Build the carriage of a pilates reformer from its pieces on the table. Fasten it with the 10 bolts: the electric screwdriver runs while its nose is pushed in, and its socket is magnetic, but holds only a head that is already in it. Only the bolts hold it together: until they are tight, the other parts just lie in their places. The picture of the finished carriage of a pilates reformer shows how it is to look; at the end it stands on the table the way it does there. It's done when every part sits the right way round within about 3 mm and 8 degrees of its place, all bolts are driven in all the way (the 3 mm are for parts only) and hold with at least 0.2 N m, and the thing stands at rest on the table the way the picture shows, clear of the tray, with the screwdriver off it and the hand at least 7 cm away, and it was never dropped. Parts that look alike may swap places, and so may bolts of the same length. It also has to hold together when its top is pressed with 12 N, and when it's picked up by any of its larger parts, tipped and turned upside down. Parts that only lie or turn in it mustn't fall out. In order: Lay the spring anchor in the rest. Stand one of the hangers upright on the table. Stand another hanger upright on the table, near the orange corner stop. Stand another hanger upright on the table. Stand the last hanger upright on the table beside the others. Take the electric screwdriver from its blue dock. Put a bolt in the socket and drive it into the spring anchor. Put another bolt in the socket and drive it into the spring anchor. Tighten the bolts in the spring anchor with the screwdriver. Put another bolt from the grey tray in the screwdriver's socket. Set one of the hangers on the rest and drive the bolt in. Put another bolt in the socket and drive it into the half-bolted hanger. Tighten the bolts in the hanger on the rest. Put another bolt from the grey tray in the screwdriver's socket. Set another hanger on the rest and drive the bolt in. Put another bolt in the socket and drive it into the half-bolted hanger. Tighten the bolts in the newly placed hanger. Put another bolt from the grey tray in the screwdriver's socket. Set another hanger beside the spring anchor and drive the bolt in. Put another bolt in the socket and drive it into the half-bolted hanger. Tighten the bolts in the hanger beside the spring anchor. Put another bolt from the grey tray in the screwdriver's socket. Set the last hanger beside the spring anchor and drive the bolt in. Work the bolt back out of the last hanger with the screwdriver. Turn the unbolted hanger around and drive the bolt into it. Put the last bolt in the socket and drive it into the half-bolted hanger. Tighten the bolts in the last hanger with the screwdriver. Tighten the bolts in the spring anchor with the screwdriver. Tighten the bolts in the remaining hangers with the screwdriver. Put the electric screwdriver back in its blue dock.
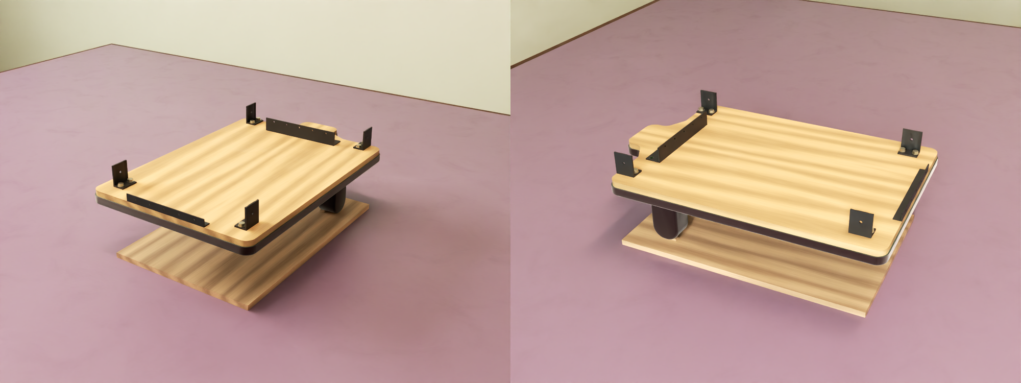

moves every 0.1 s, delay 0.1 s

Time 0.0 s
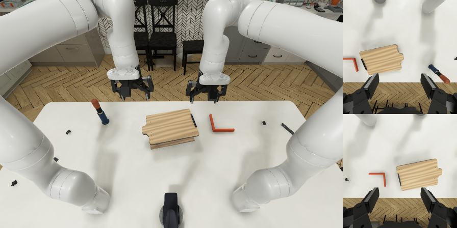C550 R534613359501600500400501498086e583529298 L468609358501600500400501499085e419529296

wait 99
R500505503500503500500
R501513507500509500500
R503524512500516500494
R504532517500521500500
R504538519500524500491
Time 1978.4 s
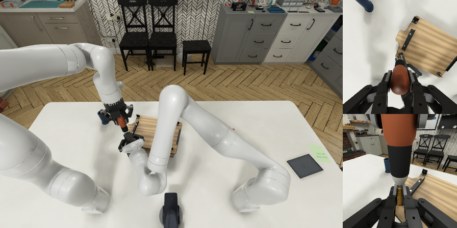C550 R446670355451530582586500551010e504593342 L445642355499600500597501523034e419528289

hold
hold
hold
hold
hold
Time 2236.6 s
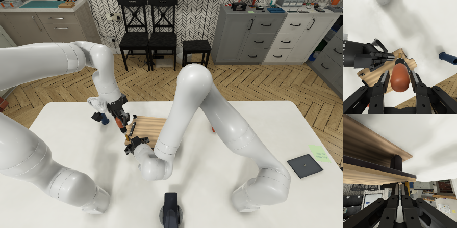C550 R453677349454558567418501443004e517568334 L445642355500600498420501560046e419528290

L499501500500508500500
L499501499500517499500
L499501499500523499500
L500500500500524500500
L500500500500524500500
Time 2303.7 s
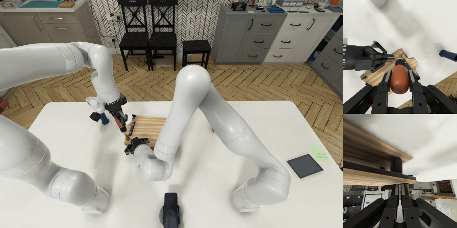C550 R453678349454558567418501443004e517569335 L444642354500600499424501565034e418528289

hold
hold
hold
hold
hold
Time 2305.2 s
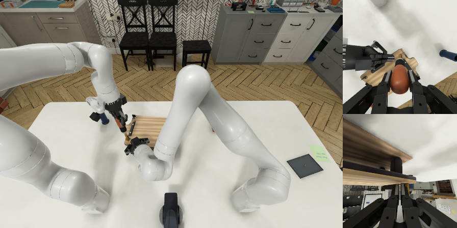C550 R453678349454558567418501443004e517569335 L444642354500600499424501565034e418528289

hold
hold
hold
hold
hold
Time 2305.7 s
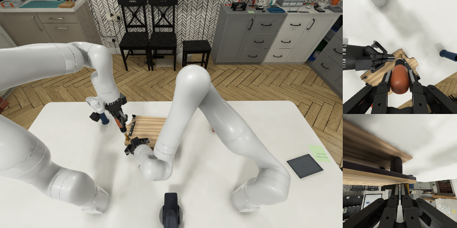C550 R453678349454558567418501443004e517569335 L445642354500600499424501565034e418528289

hold
hold
hold
hold
hold
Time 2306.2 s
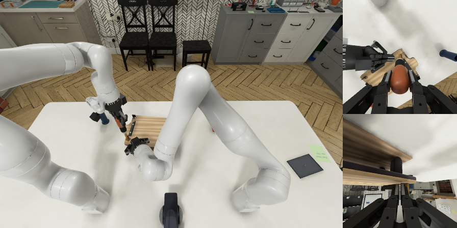C550 R453678349454558567418501443004e517569335 L445642354500600499424501565034e418528289

hold
hold
hold
hold
hold
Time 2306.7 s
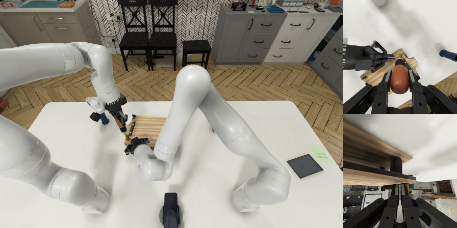C550 R453678349454558567418501443004e517569335 L445642354500600499424501565034e418528289

hold
hold
hold
hold
hold
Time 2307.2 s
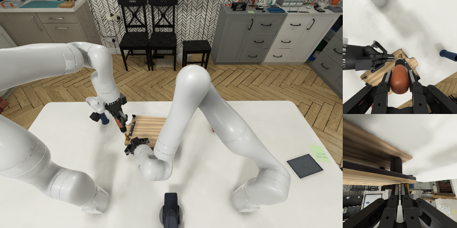C550 R453678349454558567418501443004e517569335 L445642354500600499424501565034e418528289

hold
hold
hold
hold
hold
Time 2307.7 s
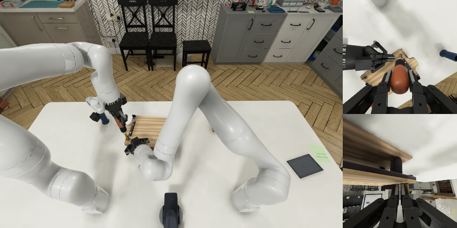C550 R453678349454558567418501443004e517569335 L445642354500600499424501565034e418528289

hold
hold
hold
hold
hold
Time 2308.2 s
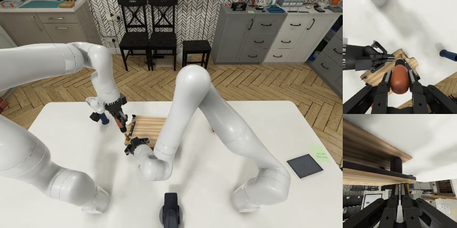C550 R453678349454558567418501443004e517569335 L445642354500600499424501565034e418528289

hold
hold
hold
hold
hold
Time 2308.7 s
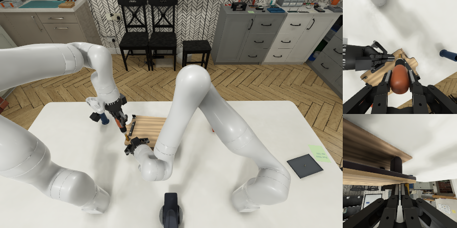C550 R453678349454558567418501443004e517569335 L445642354500600499424501565034e418528289

hold
hold
hold
hold
hold
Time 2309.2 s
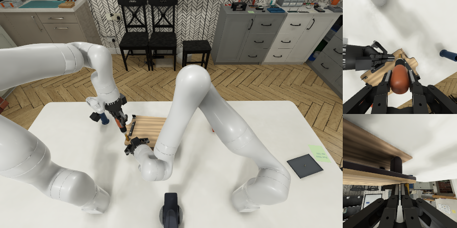C550 R453678349454558567418501443004e517569335 L445642354500600499424501565034e418528289

hold
hold
hold
hold
hold
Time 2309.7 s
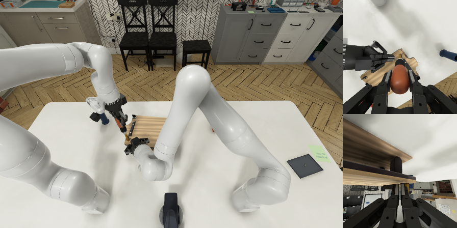C550 R453678349454558567418501443004e517569335 L445642354500600499424501565034e418528289

hold
hold
hold
hold
hold
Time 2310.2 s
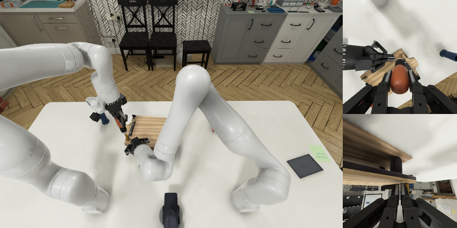C550 R453678349454558567418501443004e517569335 L445642354500600499424501565034e418528289

hold
hold
hold
hold
hold
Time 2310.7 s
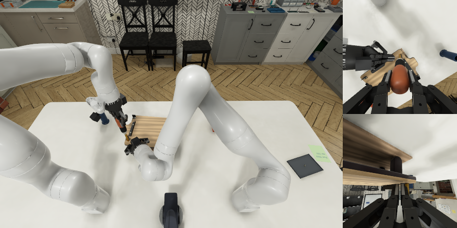C550 R453678349454558567418501443004e517569335 L445642354500600499424501565034e418528289

hold
hold
R500500500500500500505
R500499498500499500500
R500498496500497500511
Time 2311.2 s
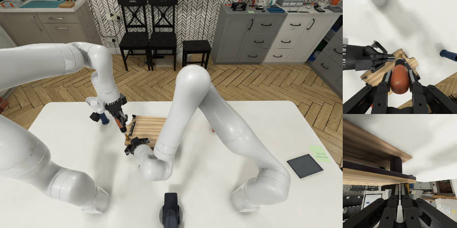C550 R453678349454558567418501443007e517569335 L445642354500600499424501565034e418528289

R498498496500494500500
R495500499500491500507
R493501501500489500500
R493501501500488500506
R492501500500488500500
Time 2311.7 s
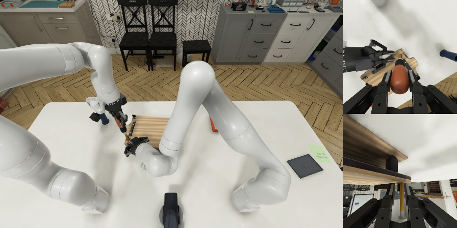C550 R451678348445558560427501432027e520567338 L445642354500600499424501565034e418528289

R493501500500489500500
R495501500499492500500
R498500500
hold
hold
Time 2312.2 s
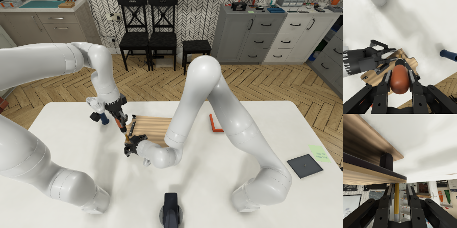C550 R448678348438559552436501423029e525567343 L445642354500600499424501565034e418528289

hold
hold
hold
R500500500
hold
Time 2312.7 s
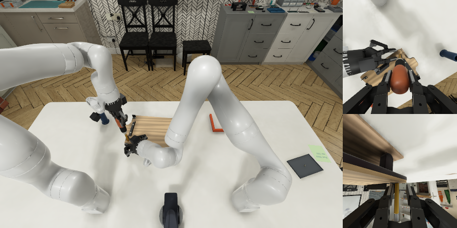C550 R448678348438559552437501423029e525567343 L445642354500600499424501565034e418528289

hold
hold
hold
hold
hold
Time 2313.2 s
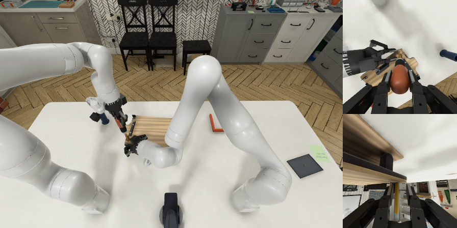C550 R448678348438559552437501423029e526567343 L445642354500600499424501565034e418528289

hold
hold
hold
hold
hold
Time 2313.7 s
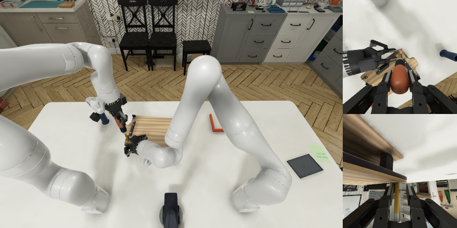C550 R448678348438559552437501423029e525567343 L445642354500600499424501565034e418528289

hold
hold
hold
hold
hold
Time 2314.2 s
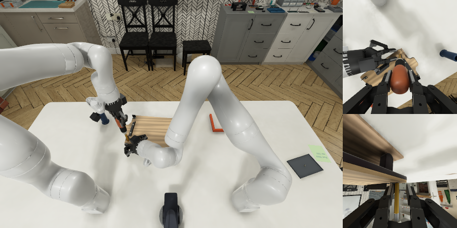C550 R448678348438559552437501423029e525567343 L445642354500600499424501565034e418528289

hold
hold
hold
hold
hold
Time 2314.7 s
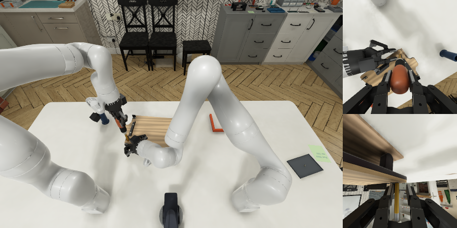C550 R448678348438559552437501423029e525567343 L445642354500600499424501565034e418528289

hold
hold
hold
hold
hold
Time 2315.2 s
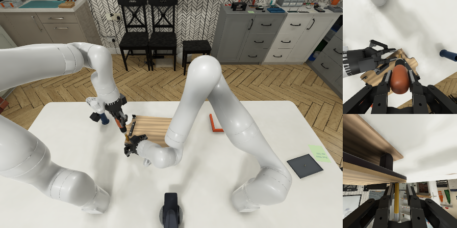C550 R448678348438559552437501423029e525567343 L445642354500600499424501565034e418528289

hold
hold
hold
hold
hold
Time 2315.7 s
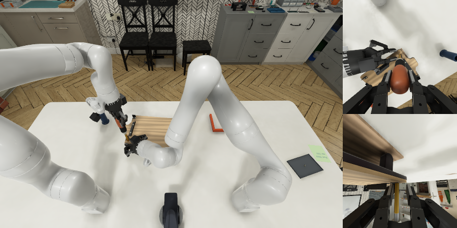C550 R448678348438559552437501423029e525567343 L445642354500600499424501565034e418528289

hold
hold
hold
hold
hold
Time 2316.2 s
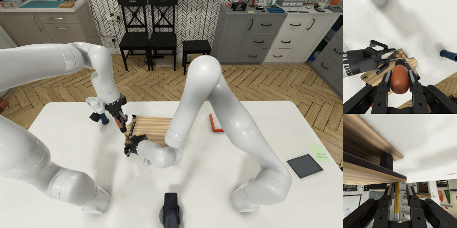C550 R448678348438559552437501423029e525567343 L445642354500600499424501565034e418528289

hold
hold
hold
hold
hold
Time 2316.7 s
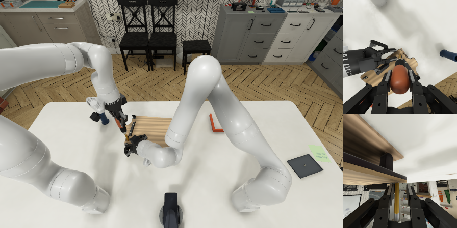C550 R448678348438559552437501423029e525567343 L445642354500600499424501565034e418528289

hold
hold
hold
hold
hold
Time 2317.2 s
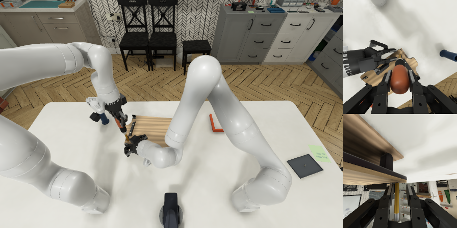C550 R448678348438559552437501423029e525567343 L445642354500600499424501565034e418528289

hold
hold
hold
hold
hold
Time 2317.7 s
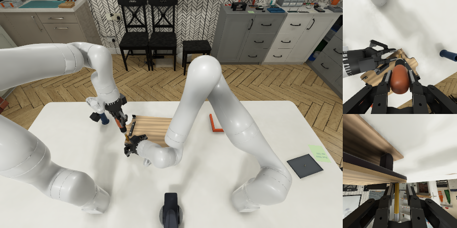C550 R448678348438559552437501423029e525567343 L445642354500600499424501565034e418528289

hold
hold
hold
hold
hold
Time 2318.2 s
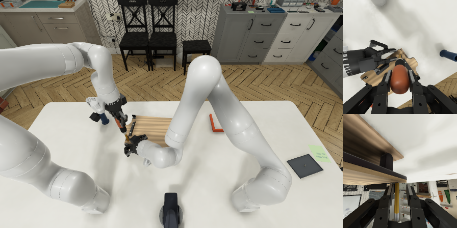C550 R448678348438559552437501423029e525567343 L445642354500600499424501565034e418528289

R499500501
R498500502
R498500503
R498501503
hold
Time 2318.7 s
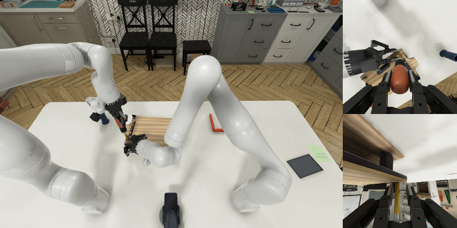C550 R447678349438559552436501423029e526567343 L445642354500600499424501565034e418528289

R498501502
R498500502
R498500502
R498500502
R498500502
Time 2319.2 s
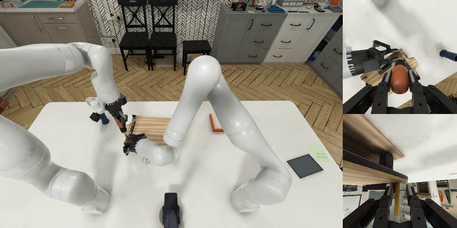C550 R447679350438559552436501423029e526567344 L445642354500600499424501565034e418528289

hold
hold
hold
hold
hold
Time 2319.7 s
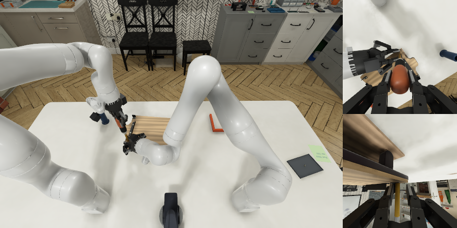C550 R446679350438559552436501423029e526567344 L445642354500600499424501565034e418528289

hold
hold
hold
hold
hold
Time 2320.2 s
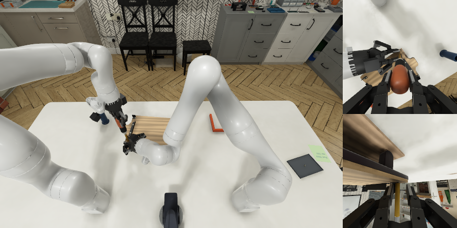C550 R446679350438559552437501423029e526567344 L445642354500600499424501565034e418528289

hold
hold
hold
hold
hold
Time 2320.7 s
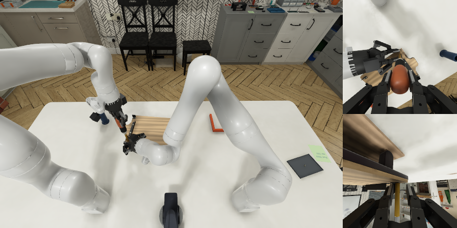C550 R446679350438559552437501423029e526567344 L445642354500600499424501565034e418528289

hold
hold
hold
hold
hold
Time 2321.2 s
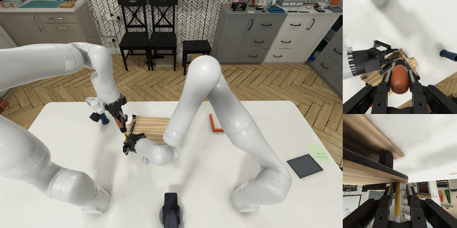C550 R446679350438559552437501423029e526567344 L445642354500600499424501565034e418528289

hold
hold
hold
hold
hold
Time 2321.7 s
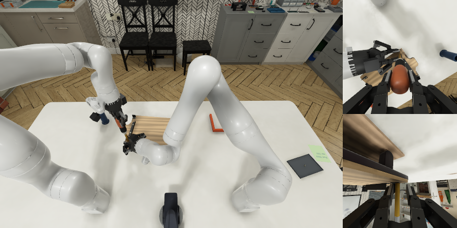C550 R446679350438559552437501423029e526567344 L444642354500600499424501565034e418528289

hold
hold
hold
hold
hold
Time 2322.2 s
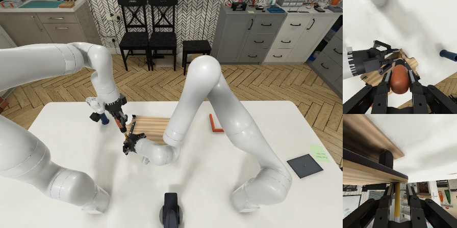C550 R446679350438559552437501423029e526567344 L445642354500600499424501565034e418528289

hold
R499500500
R499500501
R498500501
R498500502
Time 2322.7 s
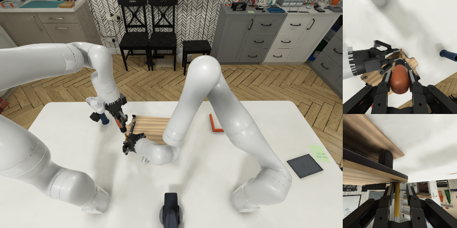C550 R446679350438559552437501423029e526567344 L445642354500600499424501565034e418528289

hold
hold
R500500500
hold
hold
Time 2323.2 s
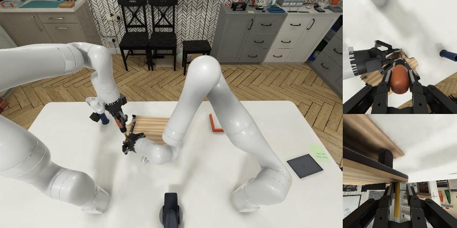C550 R445679351438559552437501423029e526568344 L445642354500600499424501565034e418528289

hold
hold
hold
hold
hold
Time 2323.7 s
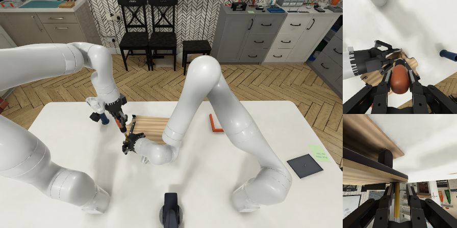C550 R445679351438559552437501423029e526568344 L445642354500600499424501565034e418528289

hold
hold
hold
hold
hold
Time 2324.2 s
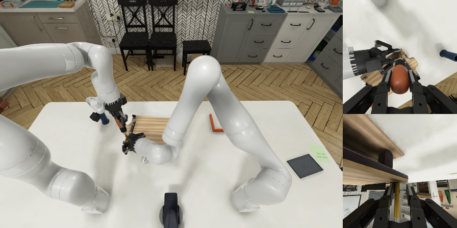C550 R445679351438559552437501423029e526568344 L445642354500600499424501565034e418528289

hold
hold
hold
hold
hold
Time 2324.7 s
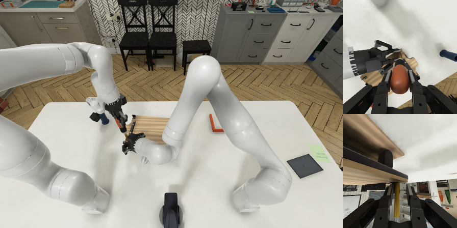C550 R445679351438559552437501423029e526568344 L445642354500600499424501565034e418528289

hold
hold
hold
hold
hold
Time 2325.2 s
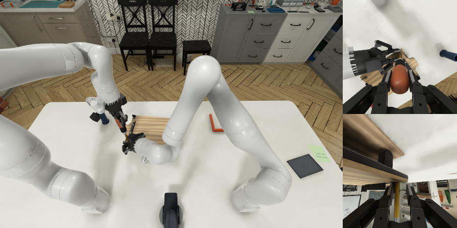C550 R445679351438559552437501423029e526568344 L445642354500600499424501565034e418528289

hold
hold
hold
hold
hold
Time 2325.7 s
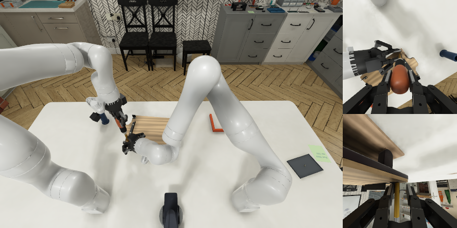C550 R445679351438559552437501423029e526568344 L445642354500600499424501565034e418528289

hold
hold
R499500501
R498500502
R498500503
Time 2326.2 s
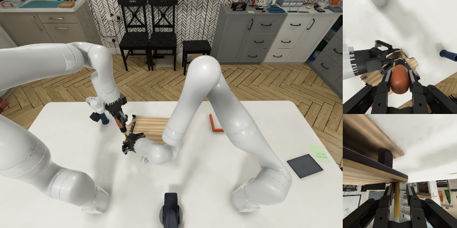C550 R445678351438559552437501423029e526568344 L445642354500600499424501565034e418528289

hold
hold
hold
hold
hold
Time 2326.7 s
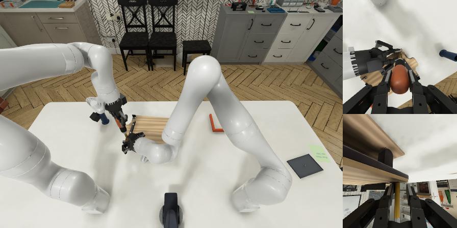C550 R445679352438559552436501423029e526568344 L444642354500600499424501565034e418528289

R499500500
hold
hold
hold
hold
